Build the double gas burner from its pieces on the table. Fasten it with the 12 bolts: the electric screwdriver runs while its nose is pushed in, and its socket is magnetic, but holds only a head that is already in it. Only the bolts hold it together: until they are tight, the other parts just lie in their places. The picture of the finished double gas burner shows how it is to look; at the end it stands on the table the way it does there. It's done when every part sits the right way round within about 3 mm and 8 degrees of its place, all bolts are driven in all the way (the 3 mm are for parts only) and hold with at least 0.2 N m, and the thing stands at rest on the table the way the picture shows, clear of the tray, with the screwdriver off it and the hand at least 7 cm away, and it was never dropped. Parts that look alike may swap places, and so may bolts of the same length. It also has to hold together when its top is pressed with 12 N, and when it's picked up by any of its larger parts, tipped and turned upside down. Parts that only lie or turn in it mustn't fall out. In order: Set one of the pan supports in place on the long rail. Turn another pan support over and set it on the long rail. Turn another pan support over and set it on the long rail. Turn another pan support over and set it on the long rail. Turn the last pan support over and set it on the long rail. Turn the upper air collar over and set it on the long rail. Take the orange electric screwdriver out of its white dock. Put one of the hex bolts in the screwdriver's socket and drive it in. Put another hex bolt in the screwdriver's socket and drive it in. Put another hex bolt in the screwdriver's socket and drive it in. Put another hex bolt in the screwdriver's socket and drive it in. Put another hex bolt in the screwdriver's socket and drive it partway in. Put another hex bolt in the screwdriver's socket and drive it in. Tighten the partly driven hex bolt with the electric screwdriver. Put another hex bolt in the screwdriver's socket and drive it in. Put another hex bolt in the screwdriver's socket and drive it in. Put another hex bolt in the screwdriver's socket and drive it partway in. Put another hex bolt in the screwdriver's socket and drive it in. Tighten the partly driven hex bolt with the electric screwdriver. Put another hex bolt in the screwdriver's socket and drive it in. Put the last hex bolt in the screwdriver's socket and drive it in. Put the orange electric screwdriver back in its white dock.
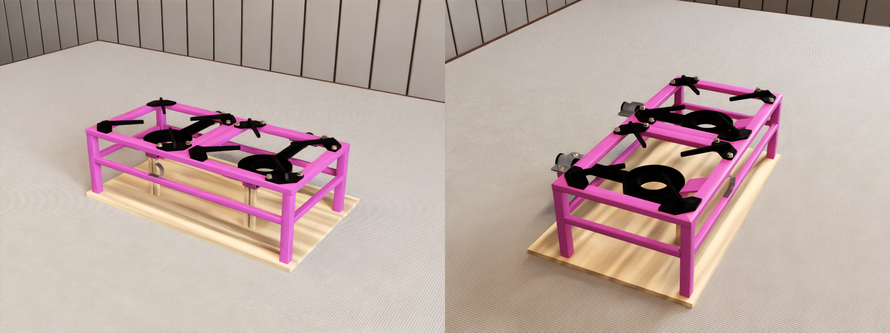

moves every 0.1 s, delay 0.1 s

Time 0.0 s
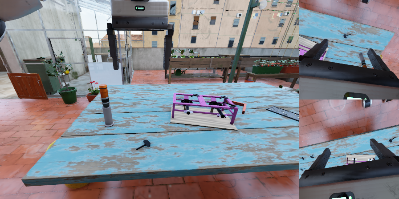C524 R584505296500600501400500495110e605484235 L493512326500600500400500495110e446490283 E496524

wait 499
R500496500 L500496500e500496500
R500490500e500490500 L500490500e500490500
R500483500e500483500 L500483500e500482500
R500477500e500477500 L500477500e500477500
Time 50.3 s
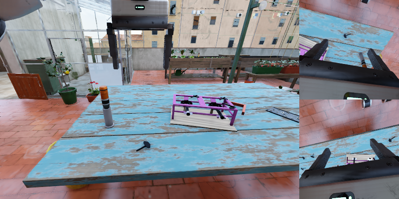C524 R588505295500600501400500495110e609485234 L497512325500600500400500495110e449491283 E496524

R500472500e501471500 L500472500e499472501
R500469500e501468500 L500469500e499468501
R500467500e502465500 L500467500e498464502
R500467500e505462499 L501466500e496462504
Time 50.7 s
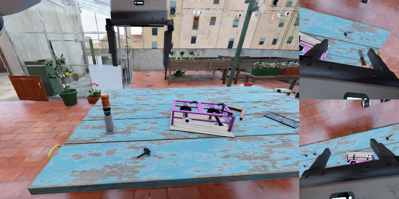C525 R583502294500600501400500494110e603483234 L491509324500600500400500494110e445489280 E496524

R500468500e508462500 L501468501e494462506
R500471500e511464501 L501471501e492463508
R500475500e514468502 L501475501e490465510
R500481500e515473502 L501481501e489471511
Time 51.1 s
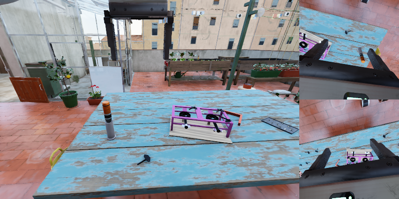C524 R586498297500600502400500494110e603480236 L494505326501600501400501494110e450487281 E496524

R500489500e516481502 L501489502e489478511
Re513488502 Le491486509
L501499501
hold
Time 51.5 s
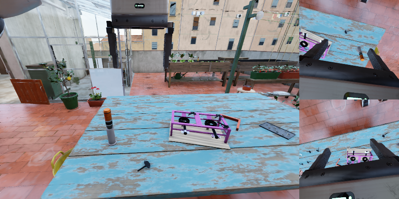C524 R589507293500600501400500494110e609487233 L497514323500600500400500494110e450492279 E496524

hold
hold
hold
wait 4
L501500500500499498500
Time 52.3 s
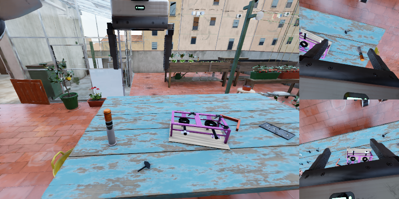C524 R585508296500600501400500494110e607487235 L494514326500600500400500494110e447492283 E496524

L504500499499498495500
L506500499499497492500
L508499498498497490500e488499500
L509498497497495488500
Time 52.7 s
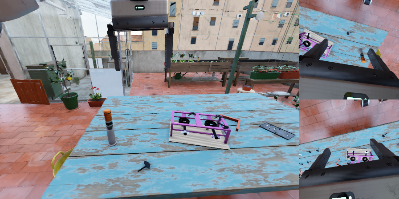C524 R585508296500600501400500494110e607487235 L496515326506600499401506492110e445493283 E496524

L511496495496494485500e483500499
L513494494495492482500
L514490492493490480500e477501498
L515486490490489478500
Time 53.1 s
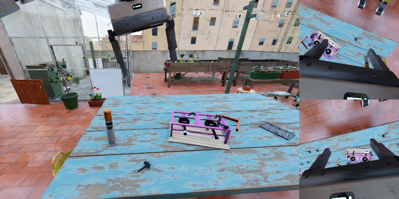C524 R586508296500600501400500494110e607487235 L500513324528596495405526482110e437493283 E496524

L515481487487488476500e473502496
L514476486484486474500
L512469485480485473500e468505493
L508463485476484471500e467506492
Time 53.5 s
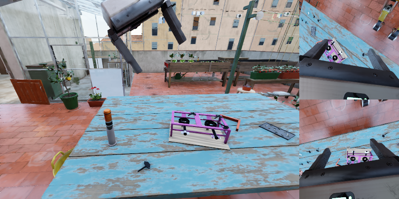C524 R585508296500600501400500494110e607487235 L507506318560579487424551458110e426494282 E496524

L503458486472483471500e465508490
L496453488467483470500e464511489
L489449492462483470500
L481449497457484470500e463514485
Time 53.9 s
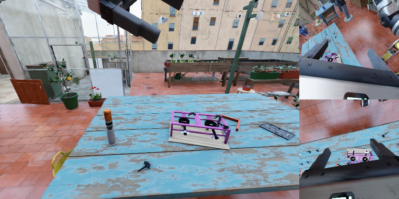C524 R585508296500600501400500494110e607487235 L509488312590539482462550422110e412497278 E496524

L473450502453486470500
L465454509450487470500e464516479
L457462515447488470500
L451473521444490470500e467520474
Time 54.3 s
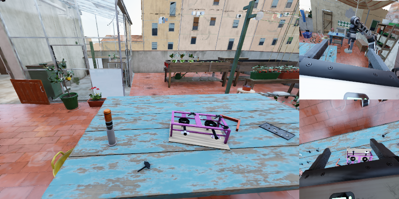C524 R585508296500600501400500494110e607487235 L498467313599488495494495400110e396504270 E496524

L448486526442492469500
L448500531442493470500
L451513533444493472500
L456523533448492474500
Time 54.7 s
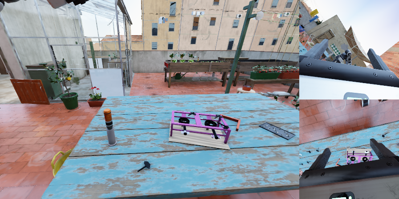C524 R585508296500600501400500494110e607487235 L476460324584458534487424437110e383513259 E496524

L461530531452490476500
L463536528455488478500
L465540523457487480500
L466544517459487480500e494502487
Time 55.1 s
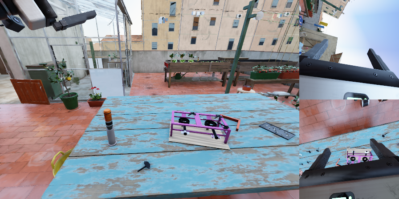C524 R585508296500600501400500494110e606487235 L459472337562470572459409498110e377518252 E496524

L467548509461486481500
L468551502462485482500
L470553495464484483500
L473553489466483484500
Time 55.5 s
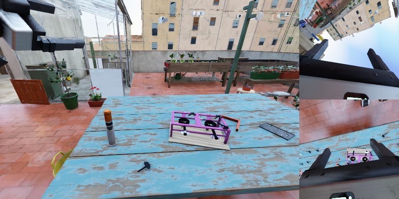C524 R585508296500600501400500494110e607487235 L444493341542505591432436535110e374521246 E496524

L475551483468483485500
L476548478470483487500
L478546474471483489500
L480542471473483491500
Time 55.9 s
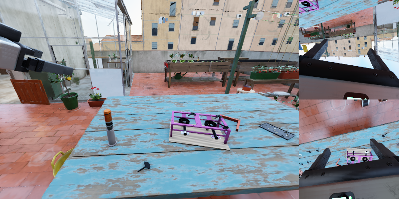C524 R585508296500600501400500494110e607487235 L433515335524541588412472537110e373524242 E496524

L482537469476484493500
L483533469478485495500
L485529469480486496500
L487524471482487497500
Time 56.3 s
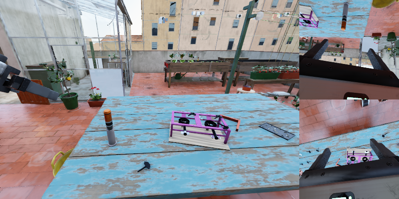C524 R585508296500600501400500494110e607487235 L425531322511568572402494521110e371526238 E496524

L488520472484488498500
L489517475486490499500
L491514478488492500500
L492511482490493500500
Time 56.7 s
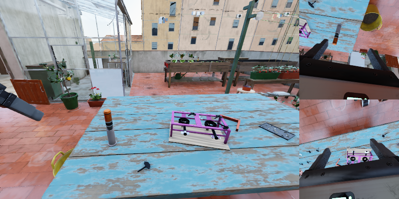C524 R585508296500600501400500494110e607487235 L420540310503583555400500504110e371527236 E496524

L494508486493494500500
L496505490495496500500
L498503493497498500500
L499501497498499500500
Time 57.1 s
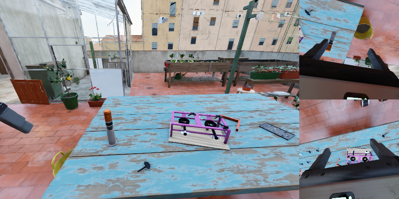C524 R585508296500600501400500494110e607487235 L417544303498589545400500495110e371528235 E496524

hold
hold
hold
hold
hold
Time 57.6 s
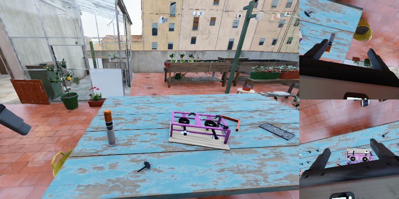C524 R585508296500600501400500494110e607487235 L417544302498590544400500495110e371528235 E496524

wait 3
R499500501501501501500
R498501502502503503500
R497501503503505505500
R496502505505507507500
R494501506506510510500e505506492
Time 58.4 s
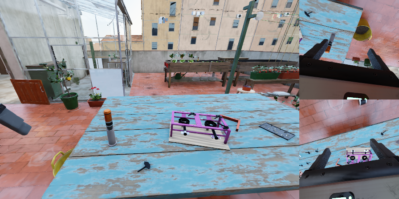C524 R585508297496600504400496498110e608488235 L417544302498590544400500495110e371528235 E496524

R492500507507512512500
R490499509507513515500
R488498510507515518500e509511490 L500500500
R487496512507517520500
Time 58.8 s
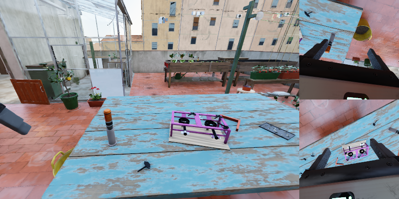C524 R581508300480597515403478514110e611491232 L417544302498590544400500495110e371528235 E496524

R486492512507519523500e510513489
R485489513505520527500
R484484513504520531500e512518490
R484479514502521535500
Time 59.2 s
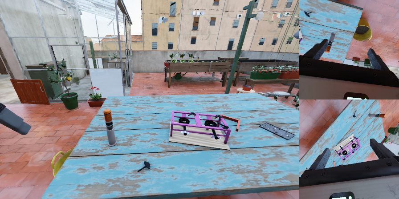C524 R575505305456583533423446534110e615497227 L417544302498590544400500495110e371528235 E496524

R485474513499521538500e512521491
R488470512496519542500
R491465512494518545500
R494461511491515549500e511525497
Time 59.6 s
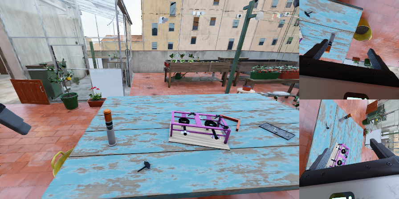C524 R569494310430551550477417551110e620506224 L417544302498590544400500495110e371528235 E496524

R499458510487512552500
R504457509484509554500
R510457508482505556500e510528506
R515460508479500557500
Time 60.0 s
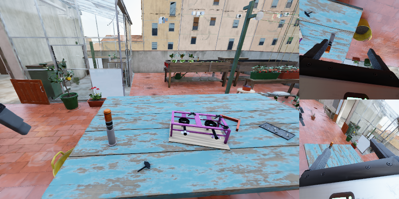C524 R569477315420501560546438563110e624516223 L417544302498590544400500495110e371528235 E496524

R518464510477495558500e508527513
R521470512476492558500
R522477514475488558500e505524518
R521484517474485558500
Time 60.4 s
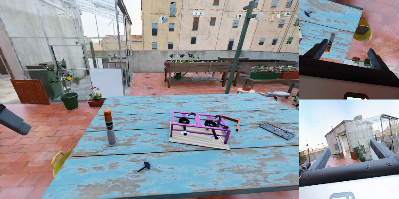C524 R576462319435458563564514575110e628527227 L417544303498590544400500495110e371528235 E496524

R517492520474482557500
R513500523473481555500
R507507525473480554500
R500515526472480552500
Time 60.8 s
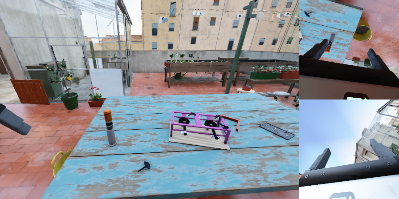C524 R583458327463440571504576565110e629535237 L417544302498590544400500495110e371528235 E496524

R493523526471481550500
R487530525470483547500e496502524
R482538523469486543500e496497520
R480545519468490538500e496494517
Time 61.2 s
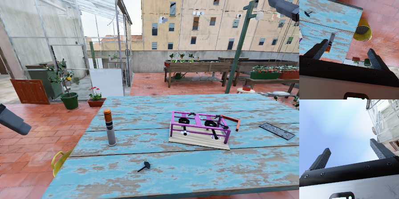C524 R581467338482454587432569522110e627538248 L417544303498590544400500495110e371528235 E496524

R479553515466494533500e496493515 Le501503500
R482558508465498526500e496491511
R484563501461501522500e496489509
R488563493463503515500e498487503
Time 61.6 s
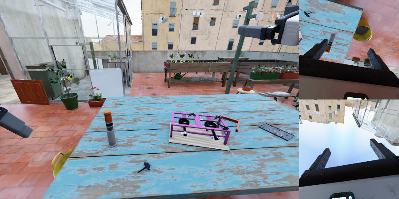C524 R573490344487491599405531490110e626537253 L417546302498590544400500495110e370529235 E496524

R495562487466504509500
R498557482468504506500e499492498
R500553477470504503500
R502546473472504502500e500493496
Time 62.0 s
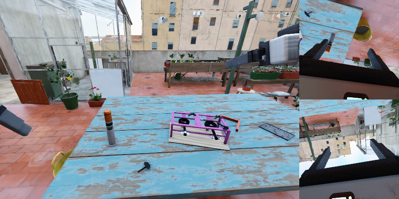C524 R569515339490539592401507486110e625532254 L417545302498590544400500495110e371529235 E496524

R502542472474504501500
R502535471477503500500e500494497
R502531471478503499500
R503524472481502499500e500496497
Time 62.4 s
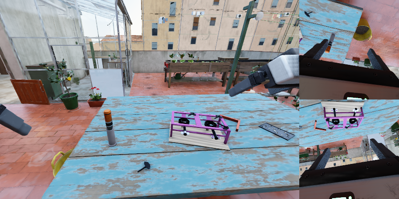C524 R570533327493570571400501490110e626530252 L417545302498590544400500495110e370528235 E496524

R503520475484502499500
R503515479486502499500
R503512483489501499500e500497498
R502508487492501499500
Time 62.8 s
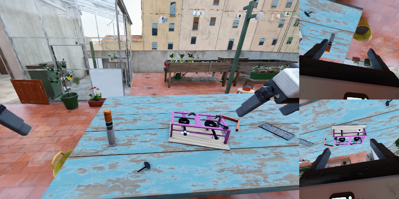C524 R571542316497585552400500494110e626529251 L417545302498590544400500495110e371528235 E496524

R502505490494501499500
R500503495
R500501499
hold
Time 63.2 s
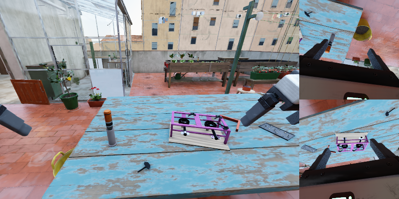C524 R572545312498590544400500495110e626528251 L417545303498590544400500495110e371528235 E496524

hold
R500500500
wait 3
E500503
E503521
E507551
E511579
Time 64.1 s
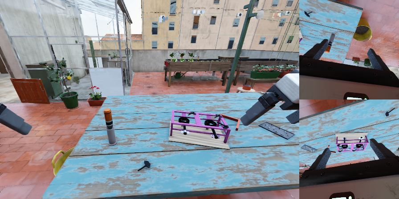C525 R572545312498590544400501495110e626528251 L417545302498590544400500495110e371528235 E497525

E513592
E511581
E507552
hold
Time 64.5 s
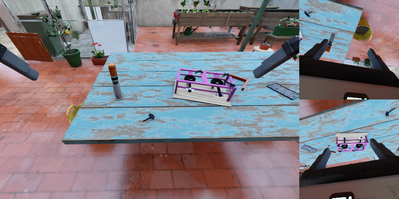C542 R576537312501590544400501500110e627521248 L421537311500590544400500500110e371521246 E499545

hold
hold
hold
hold
hold
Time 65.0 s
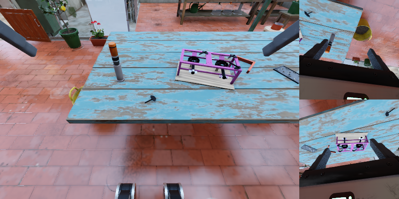C551 R576536311501590544400501501110e626520246 L421536310500590544400500500110e370519246 E500550

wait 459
R501500499 L501500501 B500500496
R504500497500501500500 L504500503500501500500 B500500488
R508500494500502500500 L508500506500502500500 B500500480
R510500492500503500500 L510500508500503500500 B500500472
R510500490500503500500 L511500509500503500500 B500500465
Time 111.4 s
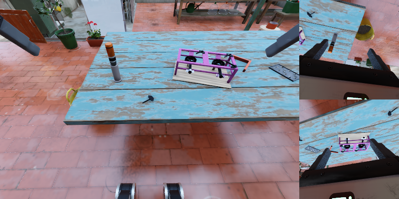C551 R578536309502590544400501503110e627521244 L423536312502590544400500503110e371518248 E500550

R510500490500503500500 L511500509500503500500 B500500458
R510500490500503500500 L511500508500503500500 B500500451
R510500490499504500500 L511500508500504500500 B500500444
R509500491499504500500 L511500508501504500500 B500500439
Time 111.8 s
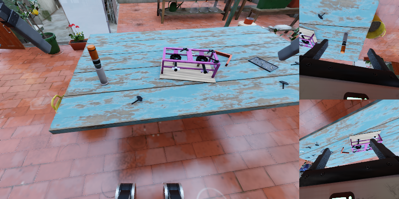C550 R582534303505590544400501509110e626521237 L427534317504590543400500509110e371514254 E500550

R509500492500503500500 L510500507501503500500 B500500434
R508500492500502500500 L509500506500502500500 B500500429
R507500493500502500500 L509499505500502500500 B500500424
R506500494500502500500 L508500504500502500500e504494503 B500500421
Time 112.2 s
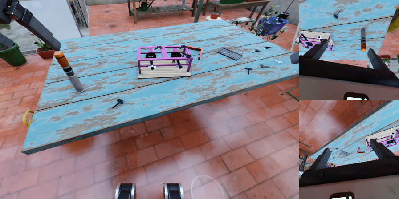C550 R590534301507590544401500515110e630525235 L436534323507590544401500514110e377512262 E500550

R505500494500502500500 L506500504500502500500 B500500419
R504500495500502500500 L504499503 B500500418
R503500497 L504499502500501500500 B500500416
R502500498 L503500502500501500500 B500500415
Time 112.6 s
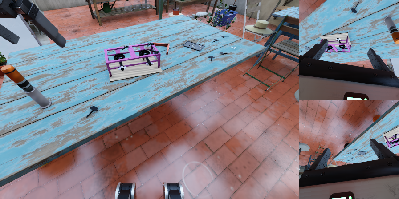C549 R589533294508590544402500517110e627526230 L436534320508590543401500517110e375509259 E500550

R501500498 B500500416
L500500500 B500500417
R499500501 L499500499 B500500419
R498500502 L498500498 B500500422
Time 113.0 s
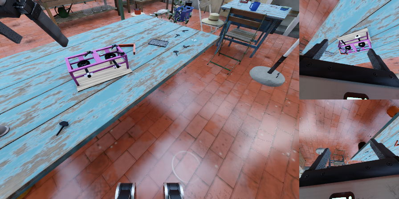C549 R592532299508590544401500517110e631526235 L440533325507590543401500517110e379508263 E500550

R497500504 L496500497501499500500 B500500425
R496500504500499500500 L495500497 B500500429
R496500505500498500500 L494500497500498500500 B500500434
R495500506500498500500 L493500496500498500500 B500500439
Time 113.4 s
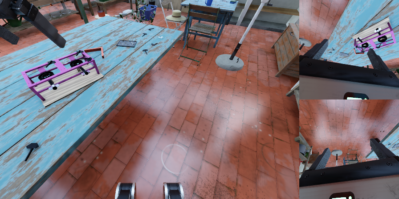C550 R593532297508590544401500517110e632524233 L440532322507590544401500516110e380508260 E500550

R494500507500498500500 L492500494500498500500 B500500445
R492500507500497500500 L491500494500498500500 B500500452
R491500508500497499500 L491500493500497500500 B500500458
R491500509500497500500 L490500493500497500500 B500500465
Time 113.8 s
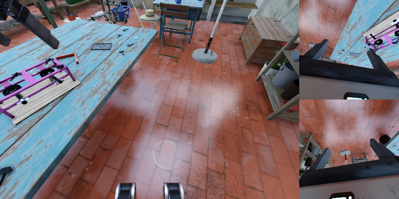C550 R587532301506590544401500512110e629523237 L433533320506590544401500513110e375511257 E500550

R491500510500497500500 L489500493500497500500 B500500473
R490500510500497500500e498490507 L488500492500496500500 B500500481
R489500510500496500500 L488500491500496500500 B500500489
R489499509500496500500 L488500490500496500500 B501500496
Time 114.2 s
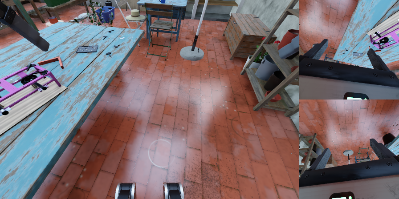C549 R583535309503590544400501505110e630521245 L428535316502590544400500505110e375515251 E500550

R490500509500497500500 L490500491500497500500 B506500499
R492500507500498500500 L492500494500498500500 B514500500
R495501505 L495501498 B524500500
R498501504500499500500 L498501500499499500500 B533500500
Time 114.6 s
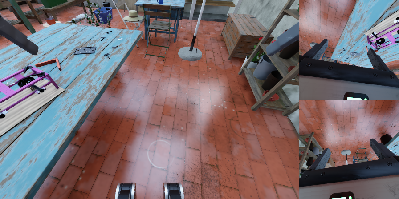C549 R579535314501590544400501500110e629519251 L423535313500589545400500500110e373518248 E500550

B541500500
R500501501 B548500500
B555500500
B560500500
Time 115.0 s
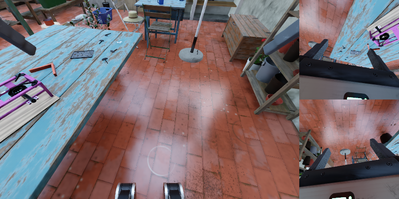C550 R577533315501590545400501501110e627517250 L422533315500590544400500500110e371517251 E500550

B564500501
L499500500 B567500501
L500500500 B570500500
B571500500
